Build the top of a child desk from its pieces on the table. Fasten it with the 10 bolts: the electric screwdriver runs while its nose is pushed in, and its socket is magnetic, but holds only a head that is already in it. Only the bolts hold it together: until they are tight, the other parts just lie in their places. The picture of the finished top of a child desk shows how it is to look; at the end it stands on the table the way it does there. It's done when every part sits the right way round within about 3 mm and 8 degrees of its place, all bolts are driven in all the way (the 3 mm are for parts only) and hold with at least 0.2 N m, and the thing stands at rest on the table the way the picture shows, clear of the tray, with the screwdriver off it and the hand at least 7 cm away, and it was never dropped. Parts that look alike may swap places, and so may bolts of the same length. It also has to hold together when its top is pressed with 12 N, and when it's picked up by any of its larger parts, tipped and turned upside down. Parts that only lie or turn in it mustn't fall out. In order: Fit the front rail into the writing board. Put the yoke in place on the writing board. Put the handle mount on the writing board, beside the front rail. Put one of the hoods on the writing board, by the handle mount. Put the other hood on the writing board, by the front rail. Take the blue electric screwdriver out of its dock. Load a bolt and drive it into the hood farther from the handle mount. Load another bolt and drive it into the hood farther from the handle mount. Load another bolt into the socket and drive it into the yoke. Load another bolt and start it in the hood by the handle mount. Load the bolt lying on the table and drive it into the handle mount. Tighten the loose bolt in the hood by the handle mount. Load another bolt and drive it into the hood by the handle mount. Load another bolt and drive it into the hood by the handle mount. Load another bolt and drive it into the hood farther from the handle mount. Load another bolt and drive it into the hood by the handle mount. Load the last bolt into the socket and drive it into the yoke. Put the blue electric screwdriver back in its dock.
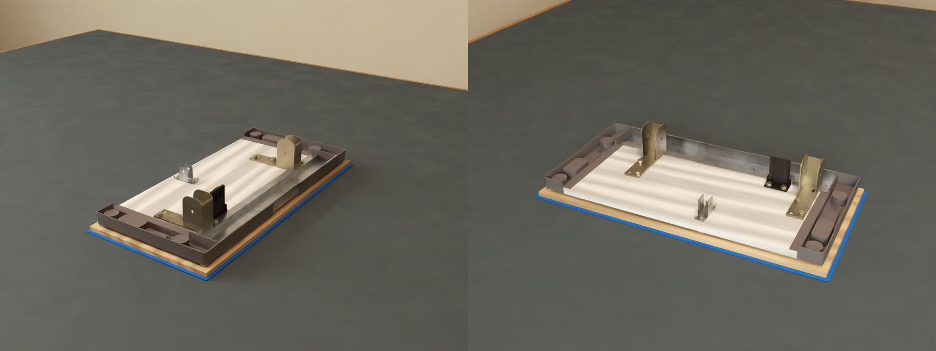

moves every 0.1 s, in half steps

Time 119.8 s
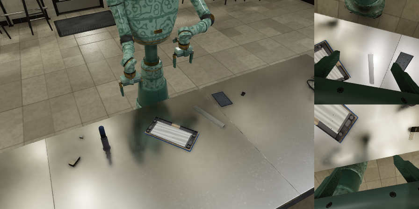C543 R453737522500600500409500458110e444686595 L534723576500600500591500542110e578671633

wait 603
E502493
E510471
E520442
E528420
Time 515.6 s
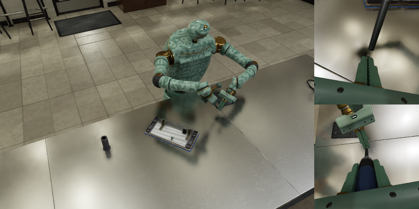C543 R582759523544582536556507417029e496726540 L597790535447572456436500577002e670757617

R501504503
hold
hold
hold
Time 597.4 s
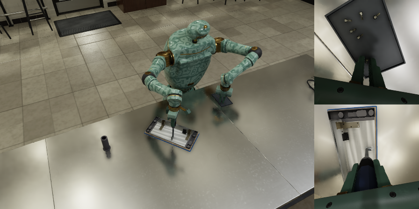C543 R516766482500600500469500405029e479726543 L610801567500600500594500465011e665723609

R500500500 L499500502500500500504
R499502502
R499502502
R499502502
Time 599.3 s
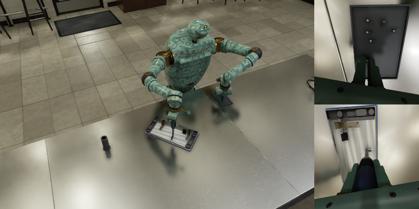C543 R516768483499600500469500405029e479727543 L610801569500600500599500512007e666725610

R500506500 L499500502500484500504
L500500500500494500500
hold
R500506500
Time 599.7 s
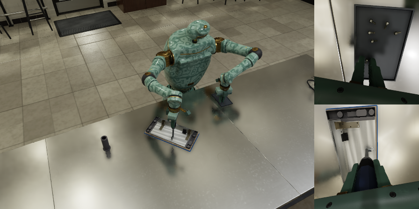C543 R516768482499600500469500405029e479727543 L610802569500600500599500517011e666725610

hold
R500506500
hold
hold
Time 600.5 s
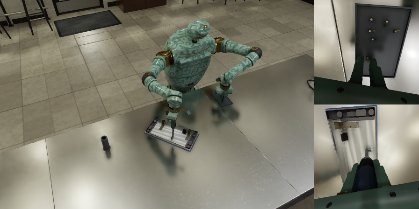C543 R516768482499600500469500405029e479727543 L610800568500600500599500516014e666724610

R500504500 L501494487
R499498502 L501496494
R499498502
hold
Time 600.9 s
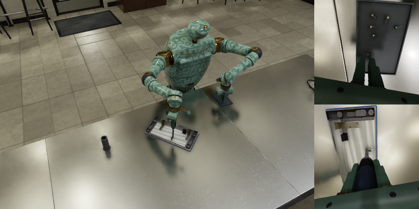C543 R516768482499600500469500405029e479727543 L610799567500600500599500517008e665724610

hold
L500500500
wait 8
L499502502500502500500
L499508502500506500500
L500512500
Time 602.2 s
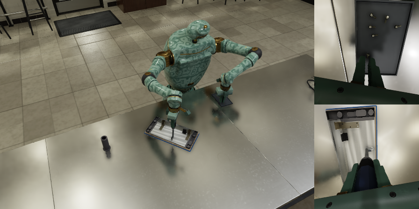C543 R516768482499600500469500405029e479727543 L610801567500600500599500514008e665724609

L500510500500502500500
L500506500
hold
L499502502
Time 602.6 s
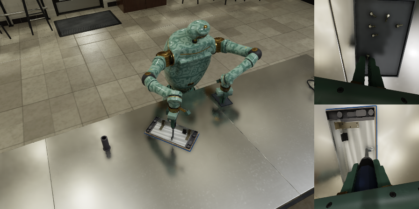C543 R516768482499600500469500405029e479727543 L610802566500600500599500513008e665725609

L499502502500500500492
hold
hold
L499500502
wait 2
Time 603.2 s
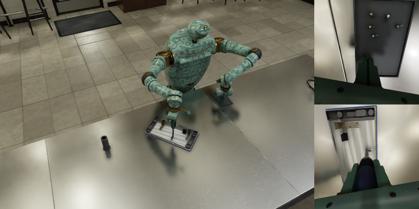C543 R516768482499600500469500405029e479727543 L610802567500600500599500513002e665725609

hold
hold
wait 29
R500500500 L499498502
R500496500 L499494502
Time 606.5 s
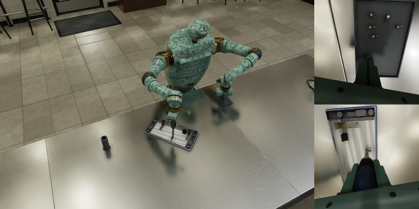C543 R516768482499600501469500405029e479727543 L610802567500600500599500513002e665725609

R501488503 L498486499499496502500
R501476503 L497480497500488504500
R506468505 L495478491504474511500
R516466509502500496500 L490480484508460517500
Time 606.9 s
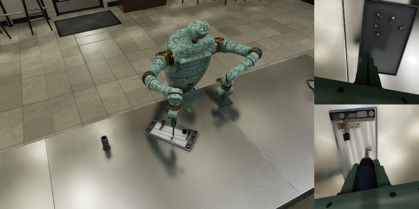C543 R517763483500600501469500405029e480725543 L609798565494600502596505528002e666725610

R529466518501498492500 L485486476509448524500
R546470529504498486500 L482490472509438528500
R562480539507498484500 L483492470511432529500
R577488543509498480500 L482492468511430529500
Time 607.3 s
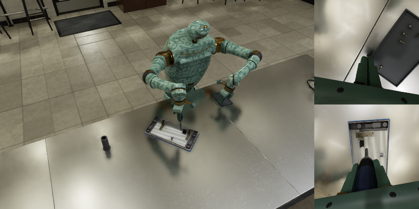C543 R528759489510599504471507405029e480723543 L605796558472596502569518570002e668732611

R584494547512500479500 L482494466511432529500
R587494550513500480500 L482492466510432531500
R590494554513498480500 L483492464510432531500
R590494554513498480500 L484490462510430531500
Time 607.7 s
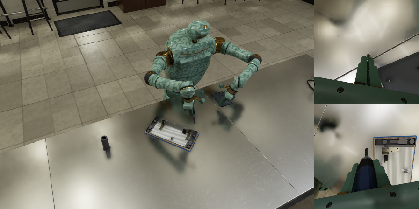C543 R548758500525596514474520406029e483724542 L602794550453588491520521596002e670740613

R584494551515500481500e522504495 L486490463509430528500
R583494550517500481500 L486492463509432528500
R584494553519500482500 L484490462510432531500
R584492553520500485500 L485492460511432529500
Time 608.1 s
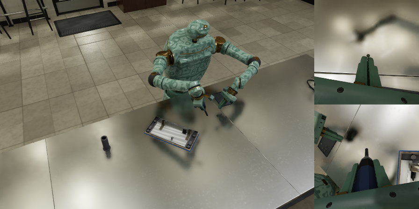C543 R566757511537589526477536409029e489726541 L599793541445578471465510593002e672748616

R577492548519500487500 L487490466508440526500e503516503
R566498543516500490500 L490488474504454520500
R554506535512500492500 L493490481503468512500
R538508528507500494500e514506498 L493492490503482508500
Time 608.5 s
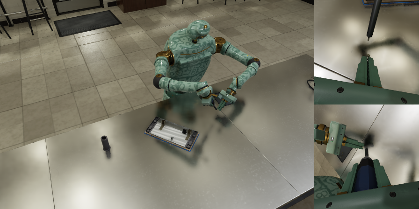C543 R580758519543583535480547414029e497728539 L597791536447573457438500578002e672750616

R522510519504500495500 L495494496
R510508511 L498496499500498500500
R504504506
hold
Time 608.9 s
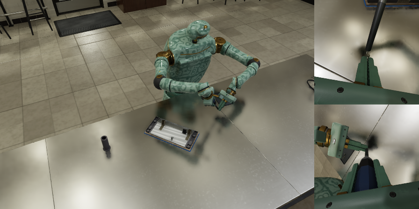C543 R582760521544582536481548414029e497729539 L597790535447573456436499577002e671751616

hold
hold
hold
hold
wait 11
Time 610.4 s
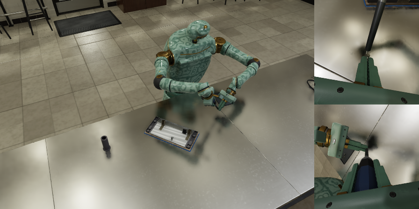C543 R582760521544582536481548414029e497729539 L597790535447573456436499577002e671751616

hold
hold
hold
hold
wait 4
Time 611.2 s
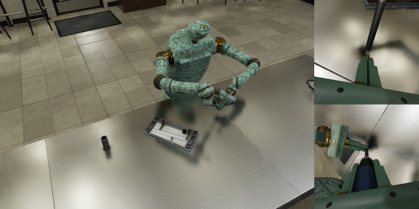C543 R582760521544582536481548414029e497729539 L597790535447573456436499577002e671751616

hold
hold
hold
hold
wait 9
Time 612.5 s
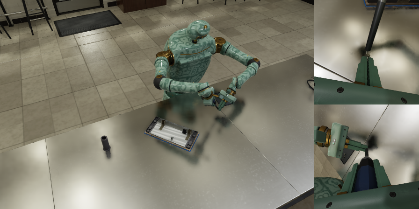C543 R582760521544582536481548414029e497729539 L597790535447573456436499577002e671751616

hold
hold
hold
hold
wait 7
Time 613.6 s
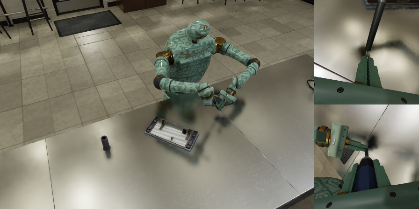C543 R582760521544582536481548414029e497729539 L597790535447573456436499577002e671751616

hold
R498500504
R499506508
R500510511
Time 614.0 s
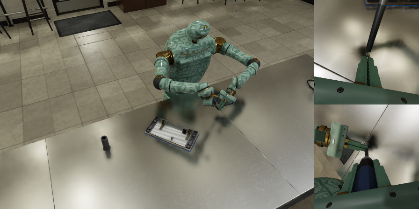C543 R582761522544582536481548414029e497730539 L597791535447573457436499577002e671751616

R500510509
R503510508498496499500
R504508506495488496500 L498492499
R502506505485470489500
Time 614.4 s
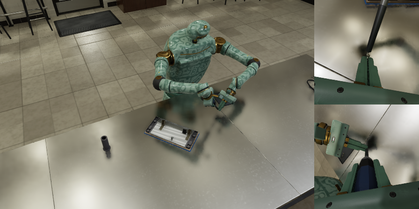C543 R582762522544582536488545412029e496731539 L597791536447574457436499577002e671751616

R504504506469442475500
R503504508458420466500
R504504506454414462500
R504506506457420465500
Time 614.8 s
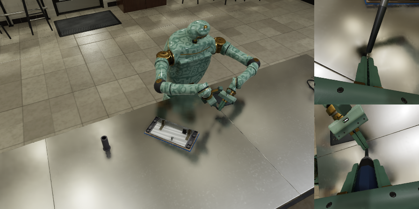C543 R583762523544582536548512413029e498737539 L597791536448574457436499577002e671750616

R502506505465432471500
R502504505484470486500
R504504506516528514500
R502504505538570532500
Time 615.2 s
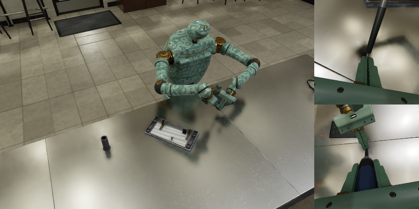C543 R583762523544582536551510414029e499739539 L597791536448574457436499577001e671750616

R502504505546584538500e490466502
R502504505547584537500
R502504505540574533500
R502504505529550524500
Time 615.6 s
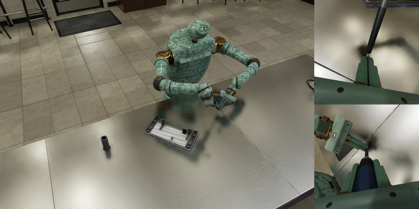C543 R583762523544582536491544411029e497732539 L597791536447574457436499577001e671750616

R502504505510514507500
R502504505497494497500
R502504505
R502504505498496499500
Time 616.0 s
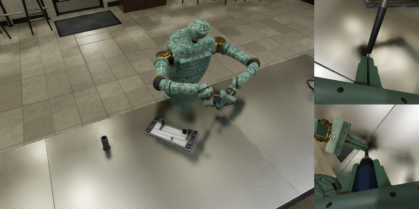C543 R583762523544582536491544411029e496732539 L597791536447574457436499577002e671750616

R502504505500498500500
hold
hold
hold
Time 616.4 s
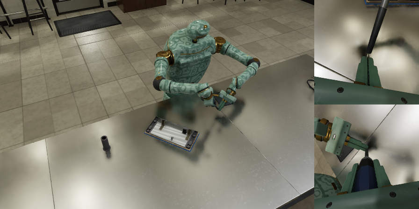C543 R583762523544582536491544411029e496732539 L597791536447574457436499577001e671750616

hold
hold
hold
R503500503
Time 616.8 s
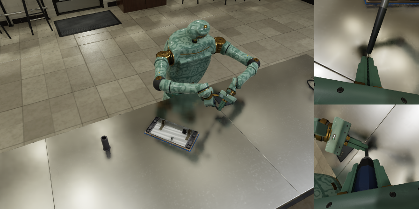C543 R583762523544582536491544411029e496732539 L597791536447574457436499577002e671750616

R500494500
R501490498
R502488496
R503490497
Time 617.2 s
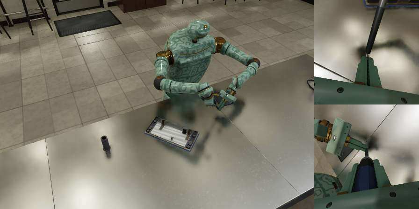C543 R583761522544582537492544411029e498731539 L597790535447573456436499577002e671750616

L499500502
hold
R497496501
hold
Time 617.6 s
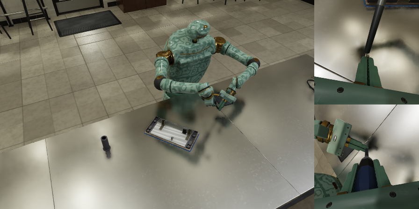C543 R583760522544582536492544411029e498731539 L597790535447573456436499577002e671750616

hold
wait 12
R498500504
R496508509
R496512509
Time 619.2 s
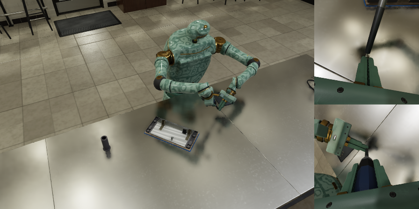C543 R583761522544582536491544411029e497731539 L597791535447573457436499577002e671750616

R499510508
R501508507497494501500
R502506505493486497500
R502506505482464487500
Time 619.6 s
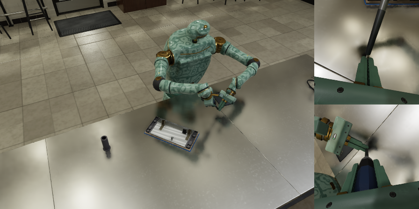C543 R583762523545582536494543410029e496733539 L597791536447573457436499577002e671750616

R501504507466436474500
R501504507454418466500
R502506505453412463500
R502506505458422468500
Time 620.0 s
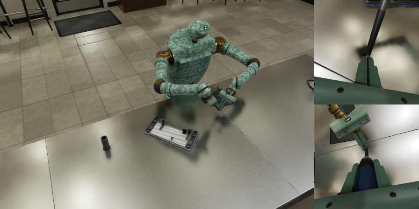C543 R583762524545582536553508415029e498739539 L597791536447573457436499577002e671750616

R502506505466436474500 L498490499
R502504505490480493500 L498490499
R500504504522538519500
R500504504541574536500e489468500
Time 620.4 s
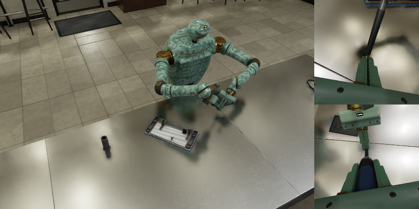C543 R583763524545582536568495427029e498741539 L597791536447573457436499577002e671751616

R502504505547584541500 L498492499
R500504504546580538500
R502506505542572534500
R502506505525542522500
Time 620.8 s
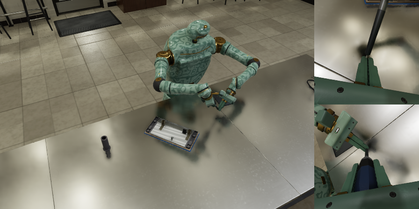C543 R583763523545582536504538408029e496734539 L597791536447574457436499577001e671750616

R502504505504506506500 L498490499
R502506505496492498500
hold
R501504507499496502500 L496492498
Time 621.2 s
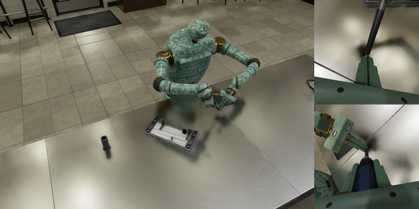C543 R583763523545582536502539408029e496734539 L597791536447574457436499577002e671750616

hold
hold
hold
hold
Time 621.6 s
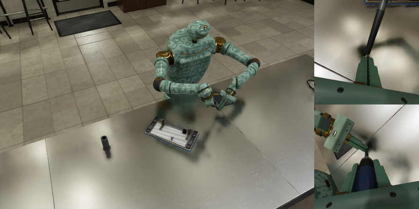C543 R583763523545582535502538408029e497734539 L597791536447574457436499577002e671750616

L499490497
R500502504
R499496502
R500492500
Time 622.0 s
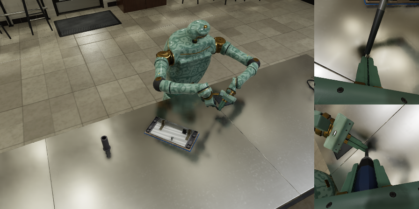C543 R583762523545582535502538408029e497733539 L597791536447573457436499577001e671750616

R502488501 L498494499
R502488501
hold
R500494500
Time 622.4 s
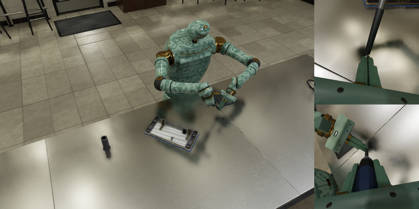C543 R583761522544582536503539408029e498732539 L597790535447573456436499577001e671750616

hold
R499496502
hold
hold
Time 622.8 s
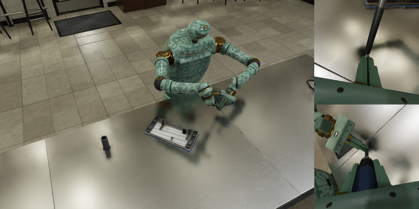C543 R583761522544582536503539408029e498732539 L597790535447573456436499577002e671750616

hold
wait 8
R498500504
R495506506
R495510506
